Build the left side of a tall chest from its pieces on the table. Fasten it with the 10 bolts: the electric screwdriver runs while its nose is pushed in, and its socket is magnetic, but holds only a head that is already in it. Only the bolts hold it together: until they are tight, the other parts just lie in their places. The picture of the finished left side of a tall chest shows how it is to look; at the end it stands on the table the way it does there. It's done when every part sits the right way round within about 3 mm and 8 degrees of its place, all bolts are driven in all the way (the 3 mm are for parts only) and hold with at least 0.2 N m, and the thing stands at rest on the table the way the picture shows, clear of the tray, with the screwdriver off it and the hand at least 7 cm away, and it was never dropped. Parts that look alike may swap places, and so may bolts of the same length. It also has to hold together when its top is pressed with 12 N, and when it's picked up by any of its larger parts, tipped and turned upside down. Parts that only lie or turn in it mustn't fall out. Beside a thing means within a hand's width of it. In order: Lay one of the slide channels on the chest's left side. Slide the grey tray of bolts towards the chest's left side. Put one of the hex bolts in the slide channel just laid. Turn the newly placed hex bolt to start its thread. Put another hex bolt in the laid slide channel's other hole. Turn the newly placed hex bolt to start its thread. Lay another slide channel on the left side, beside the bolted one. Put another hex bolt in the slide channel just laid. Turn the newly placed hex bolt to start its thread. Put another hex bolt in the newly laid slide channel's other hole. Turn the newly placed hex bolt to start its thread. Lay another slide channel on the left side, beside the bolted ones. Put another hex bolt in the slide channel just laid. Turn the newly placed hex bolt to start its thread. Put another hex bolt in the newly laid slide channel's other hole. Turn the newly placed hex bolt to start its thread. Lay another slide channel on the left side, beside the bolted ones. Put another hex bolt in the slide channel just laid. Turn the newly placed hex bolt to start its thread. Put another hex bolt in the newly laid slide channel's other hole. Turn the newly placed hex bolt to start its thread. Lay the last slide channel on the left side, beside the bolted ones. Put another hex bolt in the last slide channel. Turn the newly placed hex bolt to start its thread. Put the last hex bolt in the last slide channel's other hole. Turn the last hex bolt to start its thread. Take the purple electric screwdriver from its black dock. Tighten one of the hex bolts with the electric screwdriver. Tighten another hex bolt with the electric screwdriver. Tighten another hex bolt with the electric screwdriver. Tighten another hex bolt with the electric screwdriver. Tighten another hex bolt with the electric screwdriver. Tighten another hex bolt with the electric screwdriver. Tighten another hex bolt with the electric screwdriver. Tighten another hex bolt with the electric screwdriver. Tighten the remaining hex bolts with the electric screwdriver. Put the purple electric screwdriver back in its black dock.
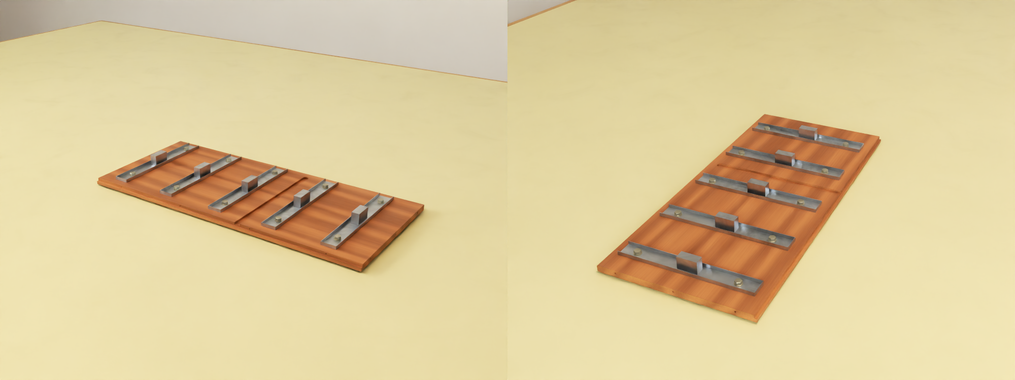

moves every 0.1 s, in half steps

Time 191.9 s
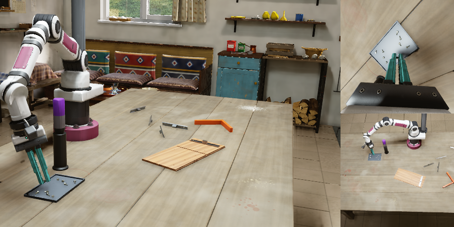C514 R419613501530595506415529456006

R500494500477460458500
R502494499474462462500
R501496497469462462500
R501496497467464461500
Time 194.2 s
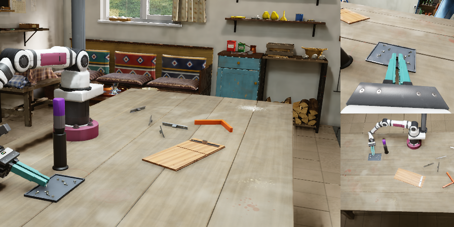C514 R420614500591540489488499401006

R500504500
R500504500
R500504500
R500504500
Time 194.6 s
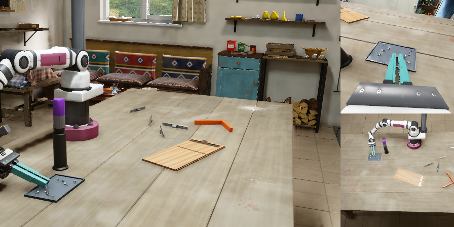C514 R420615500591540489488499401006

R500504500
R500500500
hold
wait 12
R500500500500500500520
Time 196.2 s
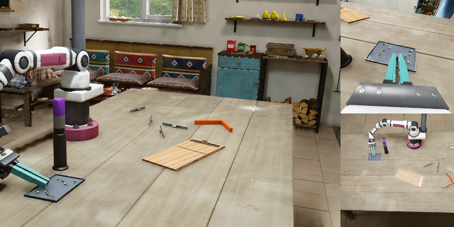C514 R420615500591540489488499401006

hold
hold
hold
R500500500501498502500
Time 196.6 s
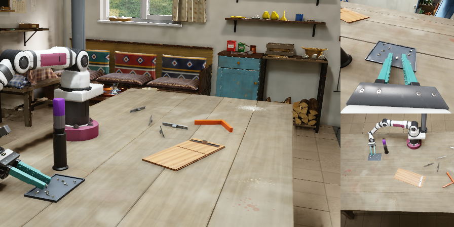C514 R420615500591540489488499401026

R498498501493494513500
R498498501482490527500
R500498500472480543500
R500498500468472557500
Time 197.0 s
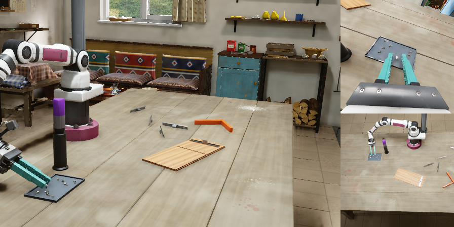C514 R420615500582556490498486401026

R497498499467464564500
R497498499469458567500
R498500501474452569500
R499500503481448568500
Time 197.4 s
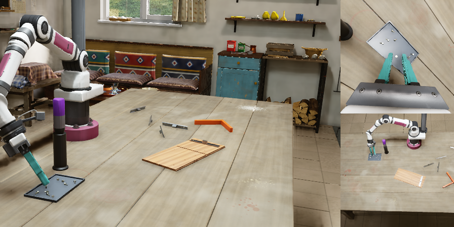C514 R420615500548587494539472412026

R498500501489450562500
R500498500495452556500
R499498498498460548500
R499500498501470538500
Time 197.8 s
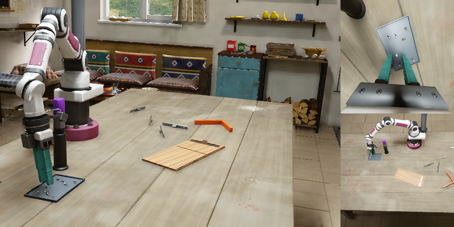C514 R419614500510600498575491434026

R499500498502482521500
hold
hold
hold
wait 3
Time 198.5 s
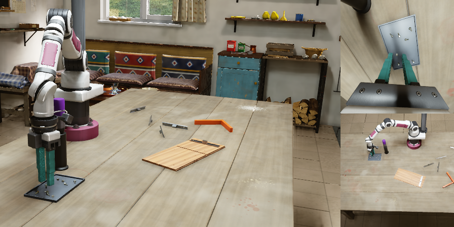C514 R419614500500600499580499440026

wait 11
R500500500500500500488
R498502501
R498506501
R498508501
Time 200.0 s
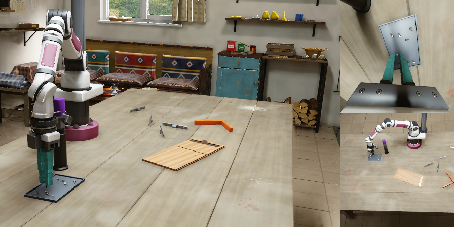C514 R419615500501600499580499440014

R498506501
R500504500
R500502500
hold
hold
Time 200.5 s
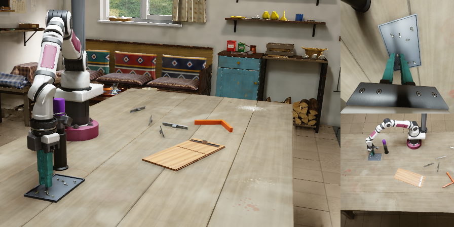C514 R419616500501600499580499440014

hold
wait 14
R500500500501498502486
hold
R500500500500500500500
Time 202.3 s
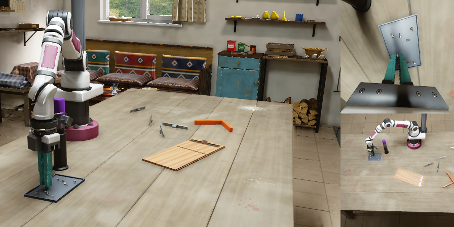C514 R419616500500600500580500441006

hold
hold
hold
hold
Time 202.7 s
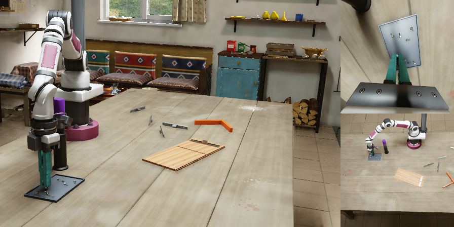C514 R419616500500600500580500440004

hold
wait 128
R506490504500496500500
R515472512500490500500
R533466526500478500500
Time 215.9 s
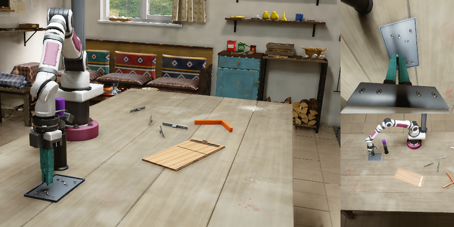C514 R420613501500600499582500443004

R557474541500462500500
R573480551502448499500
R579484554502438499500
R583486557502430499500
